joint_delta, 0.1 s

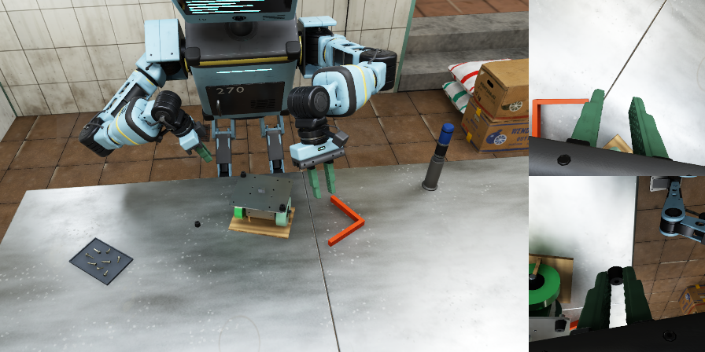R joints 82 42 -41 132 89 -99 -22, 378 -131 127, -7 42 -91, -99 -17 0, 15. L joints 136 22 -90 72 -104 90 69, 687 162 253, 41 15 -90, 34 -94 0, 27. Torso joints 336. Base. Camera 1383 -7 948, -74 3 -67, 7 100 -3

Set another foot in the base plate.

R560409442473472498569486 L503499501498501502499500 T498
